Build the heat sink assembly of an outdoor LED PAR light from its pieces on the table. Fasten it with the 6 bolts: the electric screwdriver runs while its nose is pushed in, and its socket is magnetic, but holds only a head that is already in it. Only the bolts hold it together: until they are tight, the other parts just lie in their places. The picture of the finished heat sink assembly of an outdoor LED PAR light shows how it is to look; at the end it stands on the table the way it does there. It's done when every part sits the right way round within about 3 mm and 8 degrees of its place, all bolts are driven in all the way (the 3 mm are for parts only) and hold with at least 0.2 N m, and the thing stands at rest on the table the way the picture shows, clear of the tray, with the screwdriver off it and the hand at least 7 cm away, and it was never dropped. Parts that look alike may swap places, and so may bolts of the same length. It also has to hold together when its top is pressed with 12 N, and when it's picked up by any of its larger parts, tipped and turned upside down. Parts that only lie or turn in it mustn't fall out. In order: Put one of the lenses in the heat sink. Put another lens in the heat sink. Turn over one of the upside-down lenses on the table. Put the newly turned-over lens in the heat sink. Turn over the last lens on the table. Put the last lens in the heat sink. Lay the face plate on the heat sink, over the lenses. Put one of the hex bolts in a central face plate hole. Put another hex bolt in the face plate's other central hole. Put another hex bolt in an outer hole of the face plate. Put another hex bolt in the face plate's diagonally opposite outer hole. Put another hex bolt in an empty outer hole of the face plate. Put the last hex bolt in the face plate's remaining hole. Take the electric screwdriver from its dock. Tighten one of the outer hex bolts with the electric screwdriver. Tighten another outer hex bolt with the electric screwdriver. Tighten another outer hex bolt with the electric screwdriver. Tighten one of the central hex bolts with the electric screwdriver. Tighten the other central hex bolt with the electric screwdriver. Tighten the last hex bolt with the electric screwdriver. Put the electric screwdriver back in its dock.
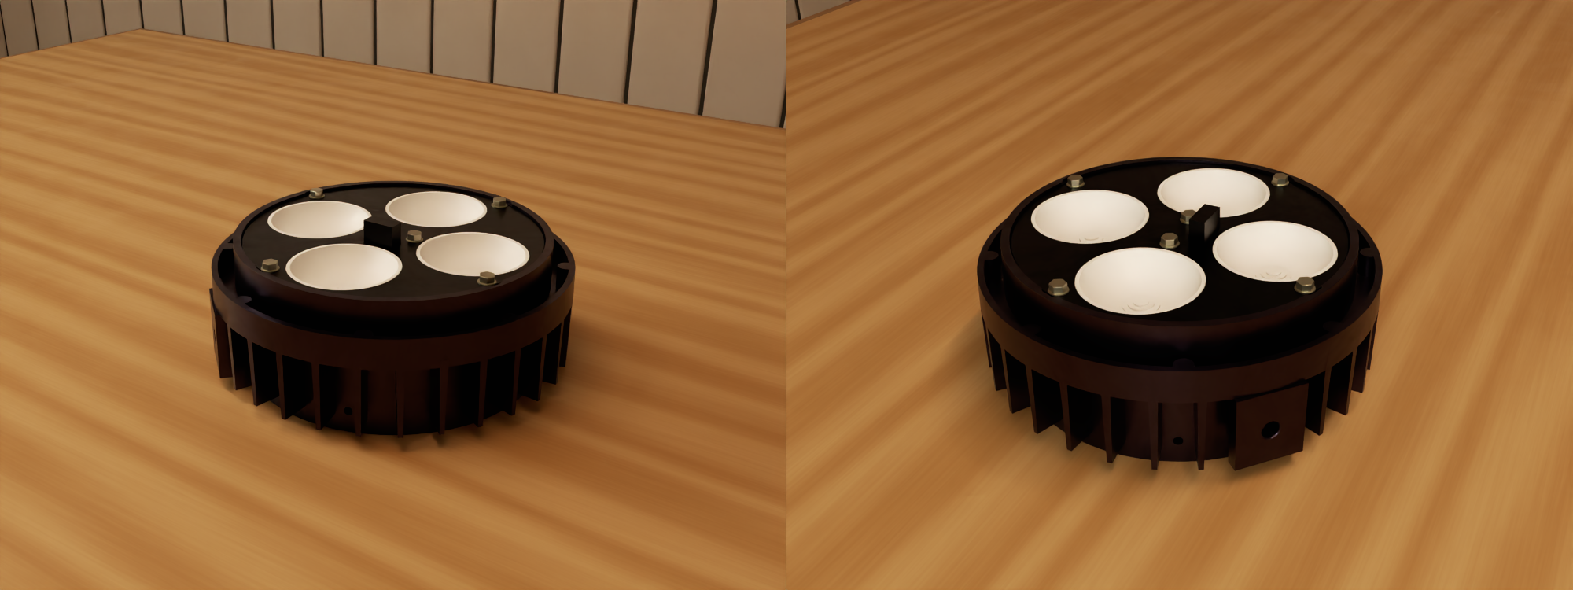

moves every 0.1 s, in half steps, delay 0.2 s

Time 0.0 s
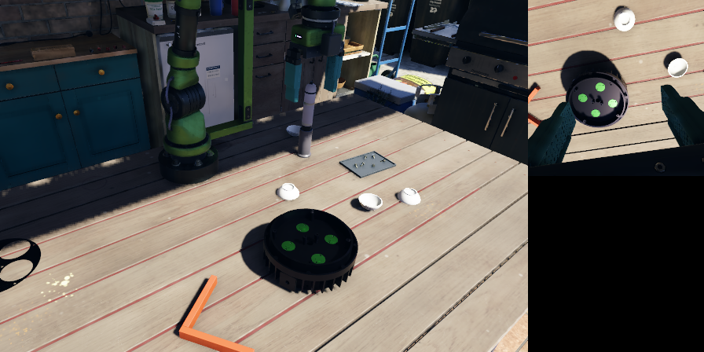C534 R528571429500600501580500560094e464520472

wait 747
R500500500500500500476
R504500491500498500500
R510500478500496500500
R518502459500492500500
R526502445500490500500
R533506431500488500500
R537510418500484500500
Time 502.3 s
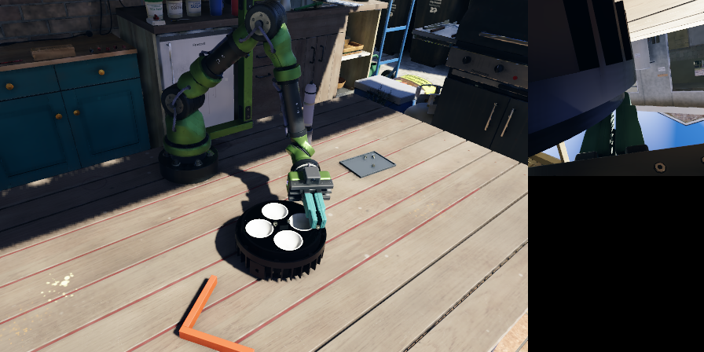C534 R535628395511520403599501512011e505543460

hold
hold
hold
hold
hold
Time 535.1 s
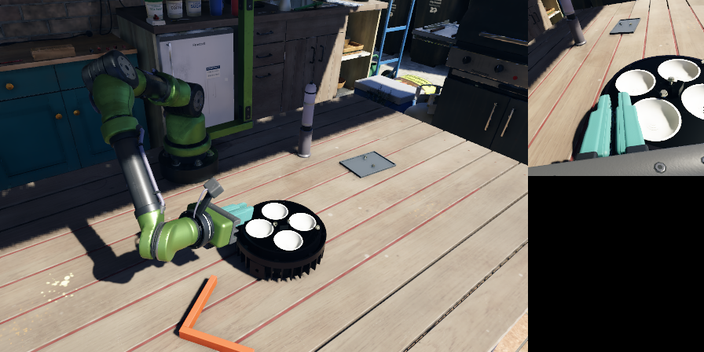C534 R498627403559531575579500438008e435561413

R502504501
hold
R502504504
R501504503504500498500
R500502500508500496500
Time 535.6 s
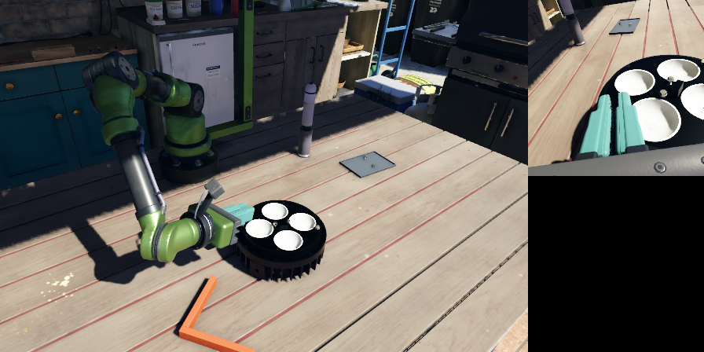C534 R499627403559530575579500438008e435561413

R498500499511500491500
R498500499512500489500e498524489
R498500496514500490500
R498502496513500492500e505524489
R498504496510500492500
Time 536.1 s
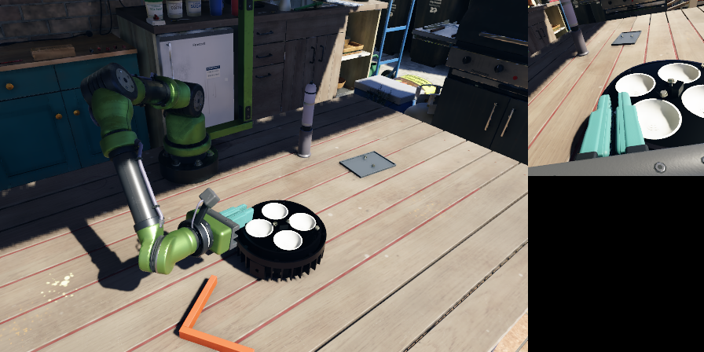C534 R498627402561518578579500438008e435567410

R498504499506500495500
R498502499503500495500
hold
hold
hold
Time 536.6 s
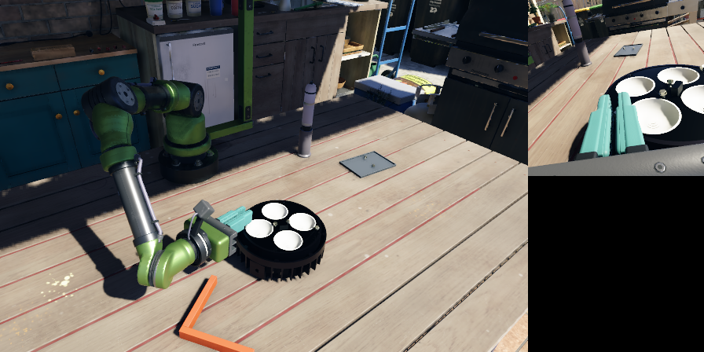C534 R498628402561510578579500438008e435571409

hold
R500500500502500501514
R500500500500500500504
hold
hold
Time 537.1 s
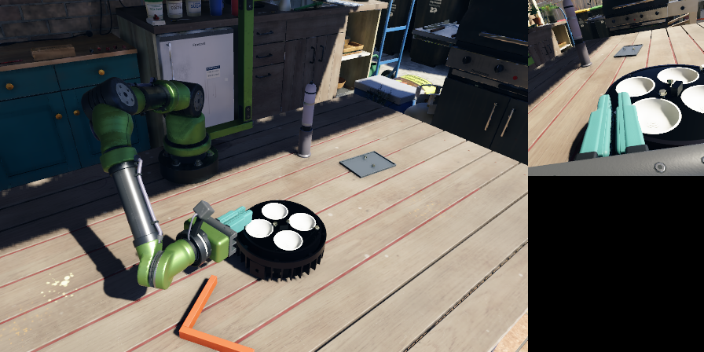C534 R498628402561510578579500438008e435571409

hold
hold
hold
hold
hold
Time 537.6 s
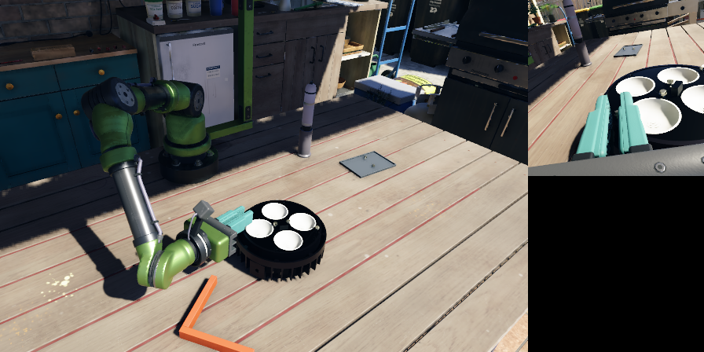C534 R498628402561510578579500438012e435571409

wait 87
R500488500
R500472500
R500452500
R500438500501500503500e506454519
R503422499501498503500e522440525
